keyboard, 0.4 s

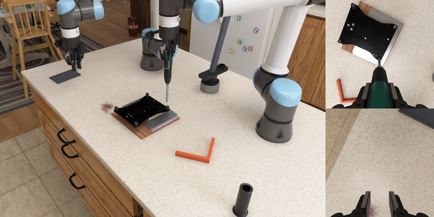R -407 589 1214, 0 100 0, 34 0 94, 30. L 27 479 1034, 1 100 0, 39 0 92, 28. Camera 761, 1 57 82, 100 -1 0

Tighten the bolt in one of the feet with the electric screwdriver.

L> d3 f9 s1 x28
